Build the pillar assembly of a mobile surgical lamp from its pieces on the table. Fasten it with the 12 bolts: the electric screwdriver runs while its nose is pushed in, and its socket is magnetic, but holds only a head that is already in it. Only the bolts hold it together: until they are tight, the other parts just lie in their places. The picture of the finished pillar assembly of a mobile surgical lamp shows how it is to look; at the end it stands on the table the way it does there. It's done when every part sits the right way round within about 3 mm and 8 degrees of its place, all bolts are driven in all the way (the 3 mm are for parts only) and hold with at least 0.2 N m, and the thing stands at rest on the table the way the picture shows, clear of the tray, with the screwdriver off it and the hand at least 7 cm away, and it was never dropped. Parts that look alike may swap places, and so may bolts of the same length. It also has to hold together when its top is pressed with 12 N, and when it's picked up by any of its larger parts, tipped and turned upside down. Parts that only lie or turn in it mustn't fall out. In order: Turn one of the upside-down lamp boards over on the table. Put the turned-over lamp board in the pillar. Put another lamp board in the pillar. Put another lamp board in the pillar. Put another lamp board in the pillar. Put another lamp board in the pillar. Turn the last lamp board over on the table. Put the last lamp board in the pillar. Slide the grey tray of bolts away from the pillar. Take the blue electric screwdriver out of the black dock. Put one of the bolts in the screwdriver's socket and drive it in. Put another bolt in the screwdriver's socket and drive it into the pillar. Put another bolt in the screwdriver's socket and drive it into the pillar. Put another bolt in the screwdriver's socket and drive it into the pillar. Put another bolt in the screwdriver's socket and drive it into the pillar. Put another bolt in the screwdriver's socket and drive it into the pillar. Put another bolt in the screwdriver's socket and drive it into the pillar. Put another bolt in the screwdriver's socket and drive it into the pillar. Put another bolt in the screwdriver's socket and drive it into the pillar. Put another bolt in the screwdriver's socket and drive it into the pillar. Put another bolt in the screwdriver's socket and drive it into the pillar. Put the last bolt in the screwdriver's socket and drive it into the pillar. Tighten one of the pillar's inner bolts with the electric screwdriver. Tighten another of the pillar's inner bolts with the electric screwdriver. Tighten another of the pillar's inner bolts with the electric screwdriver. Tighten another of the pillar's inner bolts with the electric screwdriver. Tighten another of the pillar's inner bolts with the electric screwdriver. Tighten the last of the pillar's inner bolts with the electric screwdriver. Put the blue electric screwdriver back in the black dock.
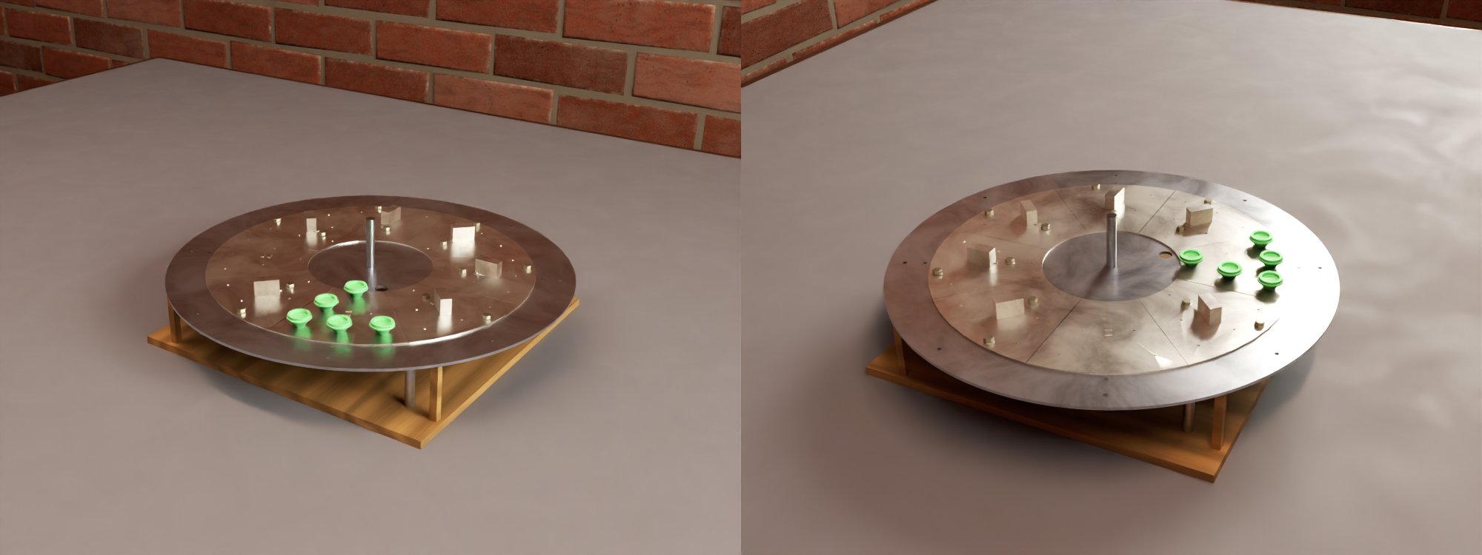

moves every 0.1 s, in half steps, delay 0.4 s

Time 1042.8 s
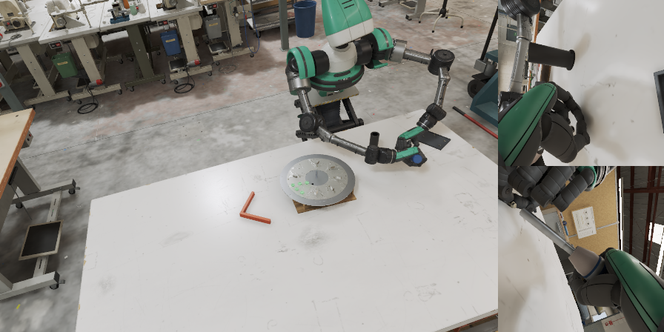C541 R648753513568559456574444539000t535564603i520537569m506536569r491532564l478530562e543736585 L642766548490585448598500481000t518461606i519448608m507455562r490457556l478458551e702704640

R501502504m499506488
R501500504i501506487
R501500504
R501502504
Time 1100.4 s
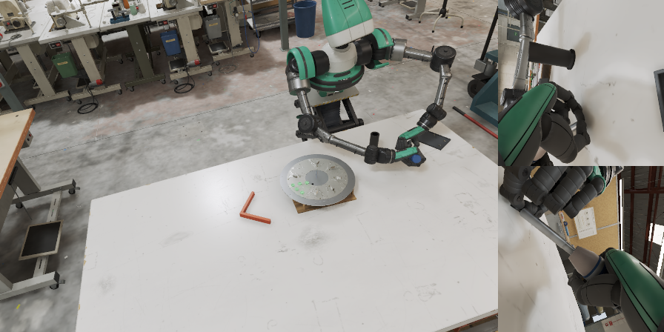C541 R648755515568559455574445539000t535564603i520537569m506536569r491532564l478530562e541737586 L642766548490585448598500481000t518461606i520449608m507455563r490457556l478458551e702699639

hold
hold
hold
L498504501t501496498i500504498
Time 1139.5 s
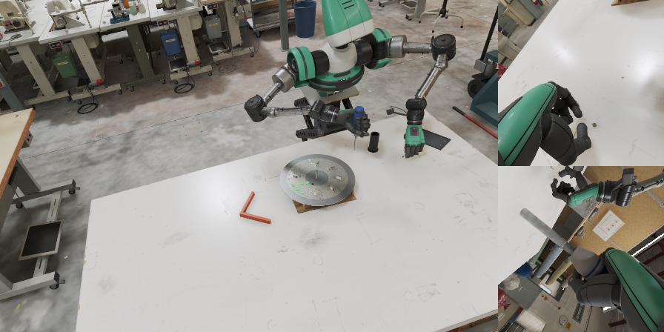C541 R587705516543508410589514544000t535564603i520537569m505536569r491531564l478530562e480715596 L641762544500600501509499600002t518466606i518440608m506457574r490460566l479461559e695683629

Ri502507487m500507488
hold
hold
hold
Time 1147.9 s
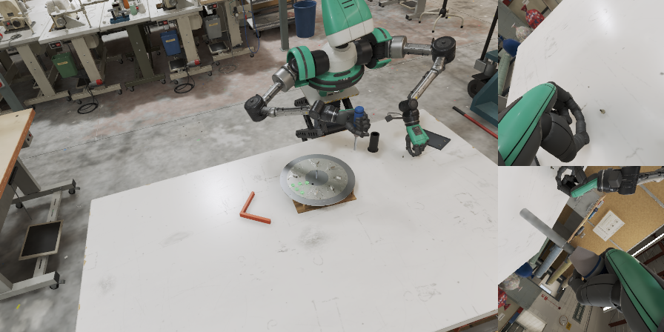C541 R587705516543508410589514544000t535564603i520537569m505536569r491531564l478530562e480715596 L648765548500600501473499596000t517460606i519449607m506456569r490460561l479460555e696685629

Rl500509486 L505482503t501497498i501502498m500500502r500500501l500500501
L519482507t500500499i500498500m500500507r500501504l500501503
L526484510t500506500i499491500m500500506r500501507l500501506
L525488508i499491501m500500506l500501505
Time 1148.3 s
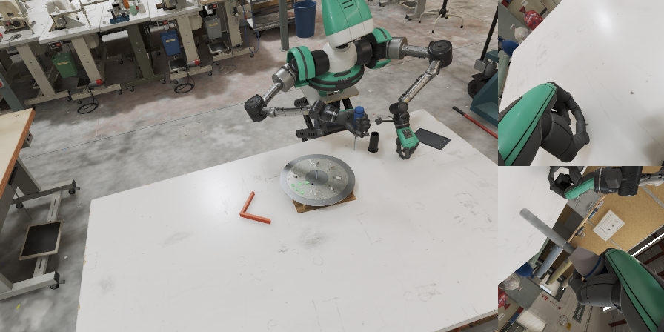C541 R587705516543508410589514544000t535564603i520537569m505536569r491531564l478530562e480715596 L637765545500600501473499596000t518460606i519450607m507456565r490459558l479460552e690685622

L517494504i499494501m500500502r499500504l500501504
Lm500500503r499500503
Ri501507487
Rl500509487
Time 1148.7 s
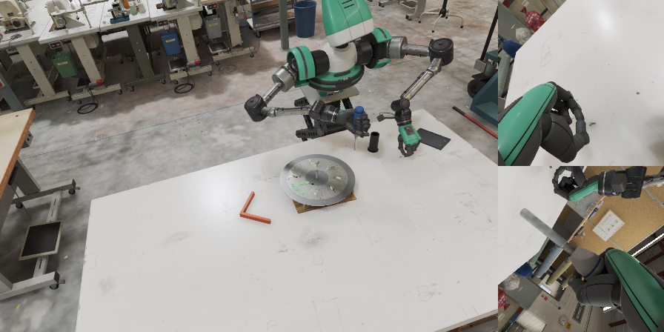C541 R587705516543508410589514544000t535564603i520537569m505536569r491531564l478530562e480715596 L640762546500600500473500596000t518461606i519447607m507457570r491460561l479460555e692684625

hold
Rm501507488
hold
hold
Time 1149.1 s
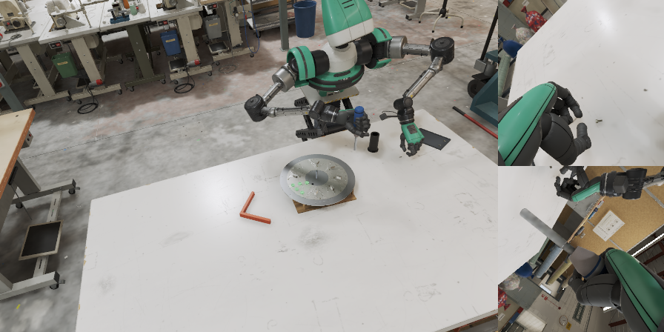C541 R587705516543508410589514544000t535564603i520537569m506536569r491532564l478530562e480715596 L642761546500600501473499596002t518465606i518441608m507457574r490460566l478461559e693683626

Rm500507488
hold
hold
Rr499511492
hold
Rl501510487
hold
hold
Ri502507487
Rr499510491
Rl500509487
hold
hold
Rm499507488
Ri501507487
hold
hold
Rm500507488
hold
Ri500507487
hold
hold
hold
Rr498510491
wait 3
Ri501507487
L493504501500506500500
L484512500500516500500
L486512499500516500500
hold
L498500501
hold
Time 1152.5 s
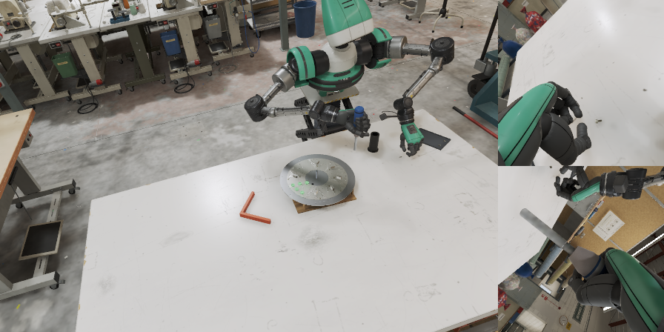C541 R587705516543508410589514544000t535564603i520537569m505536569r491531564l478530562e480715596 L641761546500600501474499597002t518465606i518441608m507457574r490460566l478461559e693684626

Rr499510492
hold
Rm501507488
hold
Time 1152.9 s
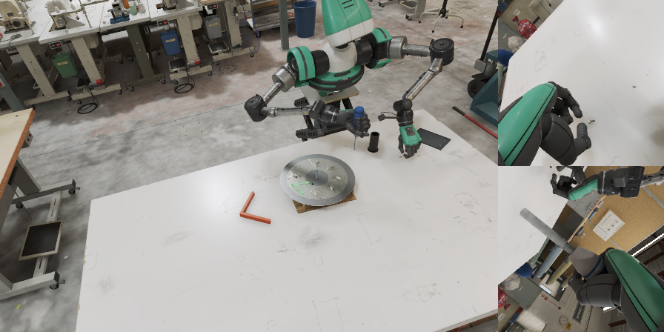C541 R587705516543508410589514544000t535564603i520537569m505536569r491531564l478530562e480715596 L639763546500600501481499598002t518465606i518441608m507457574r490460566l478461559e693685626

Ri502507487
Rm500507488
hold
hold
Rr499510491
Rl500509488
Ri501507488
hold
hold
hold
hold
Rm499507488
Ri500507487
hold
hold
Rm500507488
hold
Rl500509487
hold
hold
Ri501506487
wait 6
Rm501507488
hold
hold
Rm500507488
hold
hold
hold
Ri501506487
L497500500500502500500
L490504500500508500500e496496495
L486508499500512500500
L486512499500512500500
L492512499500508500500
L498512501
L500508503
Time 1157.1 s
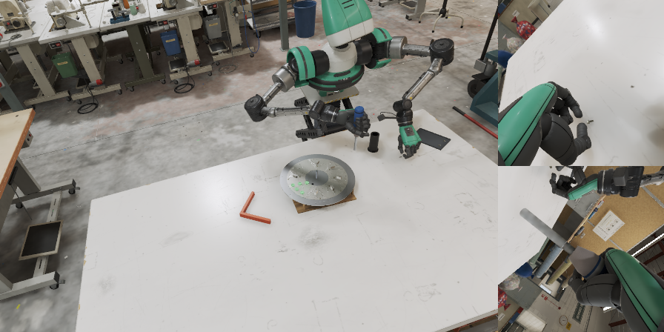C541 R587705516543508410589514544000t535564603i520537569m506536569r491532564l478530562e480715596 L639764546500600501484499599002t518465606i518441608m507457574r490460566l478461559e693684625

hold
Rm499507488
L500500500
hold
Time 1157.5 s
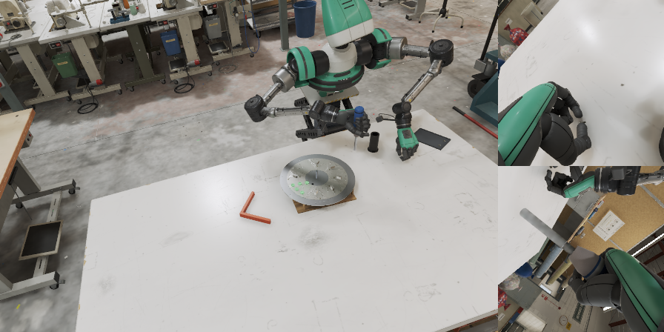C541 R587705516543508410589514544000t535564603i520537569m506536569r491532564l478530562e480715596 L637766545500600501490499599002t518465606i518441608m507457574r490460566l478461559e692685624

Rr498510492
Rm500507488l501509487
L500502500i499499500
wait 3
Rr499510491 Li499498501
hold
hold
Li499498502
Rl500509487 L501502502
L501504502t500496500i500502501
Lt500495500i500504500
Li501504500
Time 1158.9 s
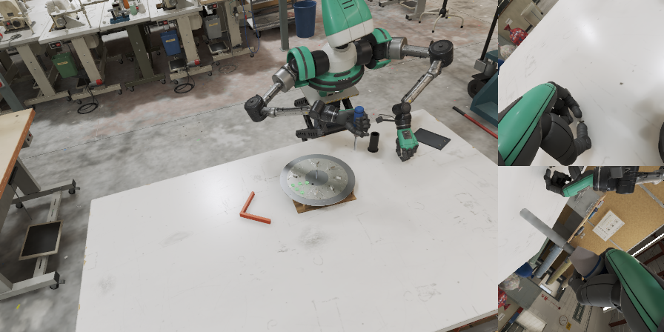C541 R587705516543508410589514544000t535564603i520537569m505536569r491532564l479530562e480715596 L637767545500600501490499599002t518466606i518441607m507457574r490460566l478461559e692686624

Rm501507488 L500504503i501504500
Li500504501
Lt500503500i499500500
Lt500500498i500502498m500500499r500499498l500499499
Rm500507488 Lt500495497i501506497m500500497r500500497l501499497
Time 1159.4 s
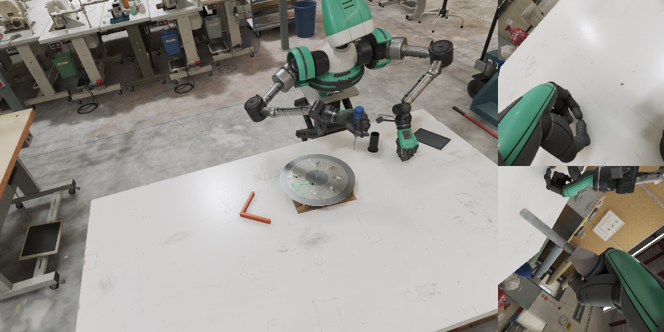C541 R587705516543508410589514544000t535564603i520537569m505536569r491532564l478530562e480715596 L637767545500600500490500599000t518461606i519443607m507457574r490460566l478461559e692686624

Lt501494497
Lm500500497r500500497l501499498
Lm500500497r500500497l500500498
Ri501506486r499510491 Lm500500497r500500497l500500498
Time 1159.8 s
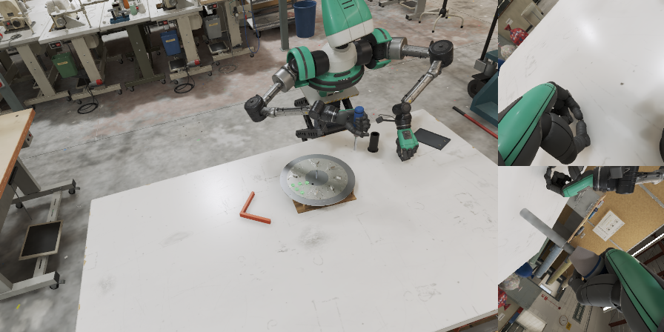C541 R587705516543508410589514544000t535564603i520537569m506536569r491532564l478530562e480715596 L637767545500600500490500599000t518462605i519445606m507457573r490460565l478461558e692686624

Lm500500497r500500497l500500498
Lm500500497r500499497l500499498
Lm500500497r500499497l500499498
Lt500496499m500500497l500499498
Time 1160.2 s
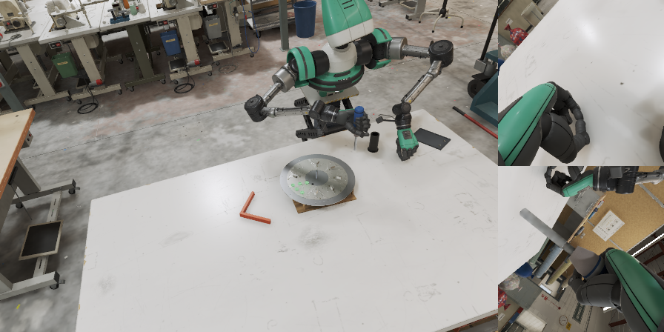C541 R587705516543508410589514544000t535564603i520537569m506536569r491532564l478530562e480715596 L637767545500600500490500599000t518460605i519447606m507457569r490460562l479460555e692686624

Li501505498r500499498l500499498
Rm499507488 Lm500499498
Lr500499499
Lr500498499
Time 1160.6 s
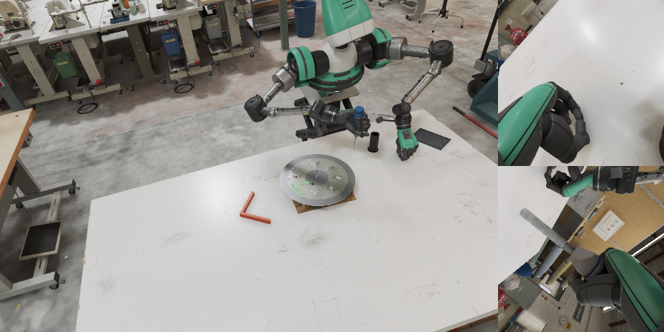C541 R587705516543508410589514544000t535564603i520537569m506536569r491531564l478530562e480715596 L637767545500600500490500599000t518460605i519447606m507456565r490459558l478459552e692686624

Rm500507488l500509486
hold
hold
hold
hold
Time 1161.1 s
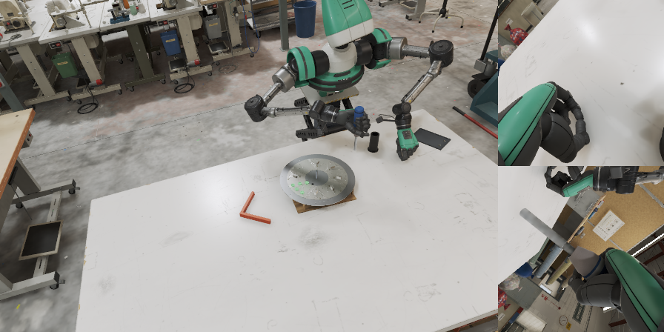C541 R587705516543508410589514544000t535564603i520537569m505536569r491531564l478530562e480715596 L637767545500600500490500599000t518460605i519447607m507455563r490457556l478458551e692686624

hold
hold
Ri501507487
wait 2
R503502500 L500498503500502500500
R510512500504500499500 L501486502500508497500
R522528495512498498500 L503474500498518494500i501506497
R541544487522496495500l501510487 L503478500495534491500e509480514
R560554482531494490500 L504490505494548487500
R573552476539492488500 L505498503494558484500t500495498
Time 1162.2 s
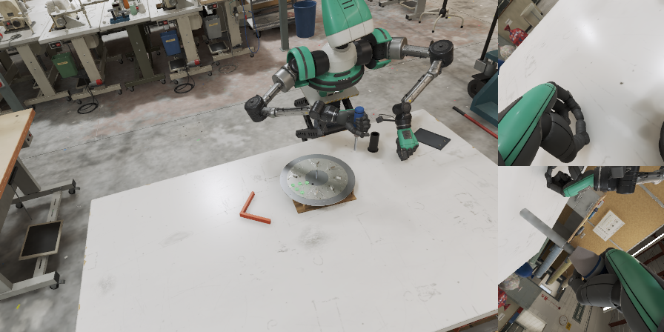C541 R587705516543508410589513544000t535564603i520537569m505536569r491531564l478530562e480715596 L637767546500600501491499600000t518460605i519447607m507455563r490457556l478458551e692686624

R579548473545490486500 L507500505493560482500e507484515
R582544471550490485500 L505498506492560484500
R582542471550490485500 L504496507490560485500e510492515
R582548471551490486500l500509487 L506500508490562485500e515506518
